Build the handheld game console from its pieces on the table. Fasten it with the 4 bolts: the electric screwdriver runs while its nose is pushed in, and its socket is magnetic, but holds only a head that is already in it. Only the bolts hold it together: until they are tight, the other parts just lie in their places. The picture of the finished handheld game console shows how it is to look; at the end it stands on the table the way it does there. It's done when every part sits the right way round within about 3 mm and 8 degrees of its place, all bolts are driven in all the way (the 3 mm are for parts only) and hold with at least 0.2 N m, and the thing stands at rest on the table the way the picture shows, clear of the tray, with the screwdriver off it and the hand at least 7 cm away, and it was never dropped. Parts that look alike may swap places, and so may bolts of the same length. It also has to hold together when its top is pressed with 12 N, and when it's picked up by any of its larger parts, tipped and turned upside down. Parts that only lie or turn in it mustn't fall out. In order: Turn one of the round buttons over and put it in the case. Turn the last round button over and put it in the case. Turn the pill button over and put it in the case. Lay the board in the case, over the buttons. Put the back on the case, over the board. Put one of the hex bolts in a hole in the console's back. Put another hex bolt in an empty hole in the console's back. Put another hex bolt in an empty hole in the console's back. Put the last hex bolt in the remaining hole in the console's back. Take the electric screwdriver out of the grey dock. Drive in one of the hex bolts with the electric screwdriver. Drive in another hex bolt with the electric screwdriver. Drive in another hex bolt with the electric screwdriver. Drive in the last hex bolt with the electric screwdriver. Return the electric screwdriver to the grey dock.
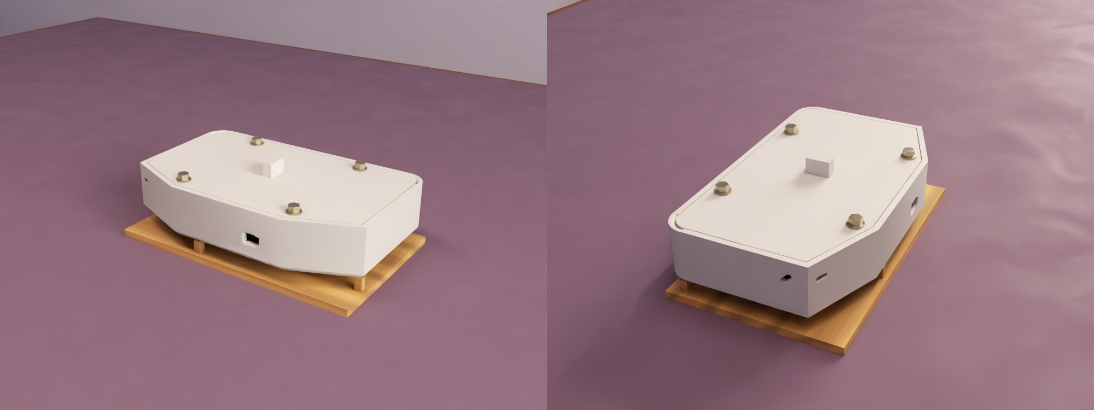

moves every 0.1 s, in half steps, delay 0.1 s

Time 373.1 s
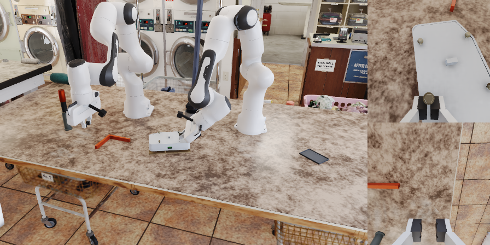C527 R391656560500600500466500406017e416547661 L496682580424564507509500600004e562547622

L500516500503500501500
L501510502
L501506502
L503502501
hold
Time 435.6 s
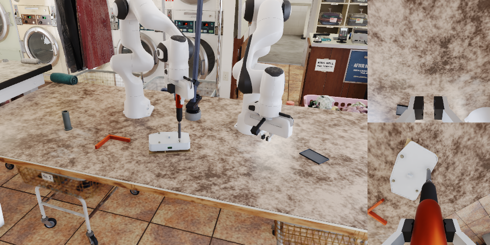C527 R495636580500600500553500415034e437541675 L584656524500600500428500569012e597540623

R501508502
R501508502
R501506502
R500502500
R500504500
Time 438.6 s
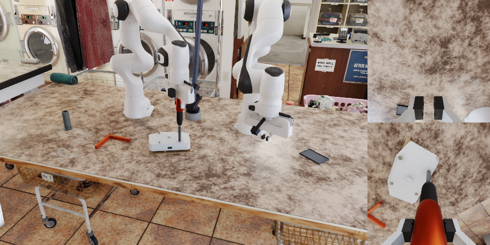C527 R496641580499600500553500415034e438542673 L584656524500600500428500569012e597540623

R500508500
hold
R500510500
R501508502
hold
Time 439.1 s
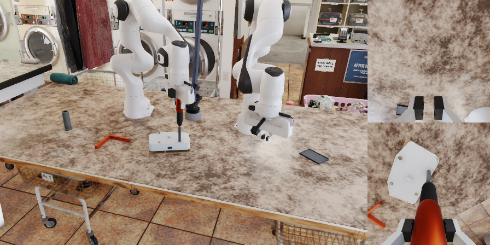C527 R496642580499600500553501415034e438542673 L584656524500600500428500569012e597540623

hold
R499508503
R499510503
hold
hold
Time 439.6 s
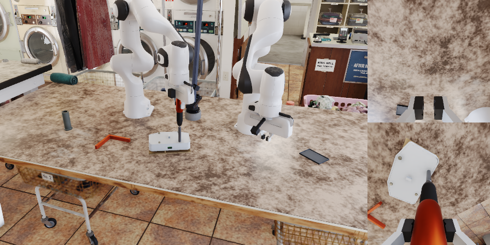C527 R496642581499600500553500415034e438542673 L584656524500600500428500569012e597540623

hold
hold
R501510502
hold
R501510502
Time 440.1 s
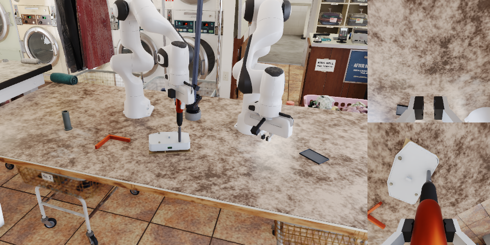C527 R496642581499600500553500415034e438542673 L584656524500600500428500569012e597540623

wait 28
R501502502
R500488500
R500480500
R499486498
hold
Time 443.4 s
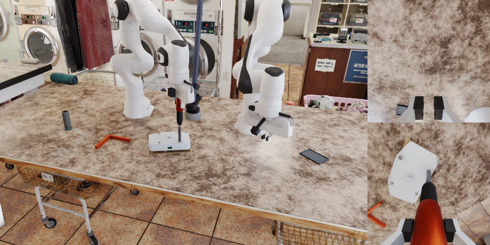C527 R496640581500600500553500415034e437542674 L584656524500600500428500569012e597540623

R500496500
hold
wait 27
R500496500
R500484500
R499468504
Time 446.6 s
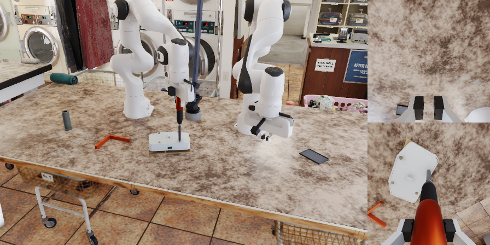C527 R496639581500600500553500415034e437542675 L584656524500600500428500569012e597540623

R499460522
R497466544
R495478570
R494488585
R496498582
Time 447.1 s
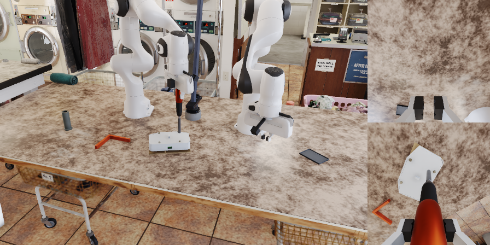C527 R495631592500600499553500415034e436539690 L584656524500600500428500569012e597540622

R495504568
R495512544
R497518520
R498514507
R501504502
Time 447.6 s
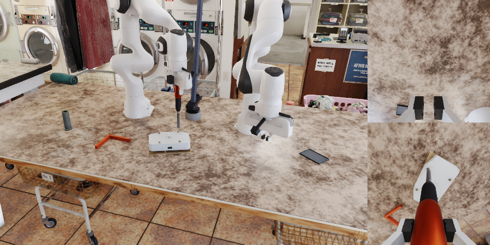C527 R494634604499600500553500415034e435538698 L584656524500600500428500569012e597540623

hold
hold
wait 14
R500500500
R502504499
R502508499
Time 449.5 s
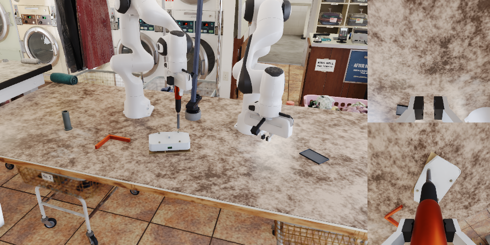C527 R494635605500600500553500415034e435538698 L584656524500600500428500569012e597540623

R500510500
R497510499
R499508498
R499506498
R500504500
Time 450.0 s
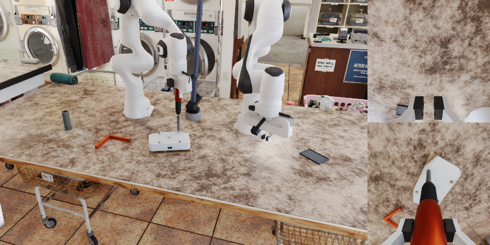C527 R494638604500600500553500415034e435538696 L584656524500600500428500569012e597540623

R501504502
hold
R501504502
R501506502
R501508502
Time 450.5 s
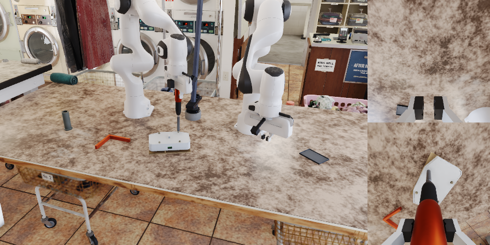C527 R494638604499600500553500415034e435539696 L584656524500600500428500569012e597540623

R500508500
R498510501
R500512500
R501514502
R502514499
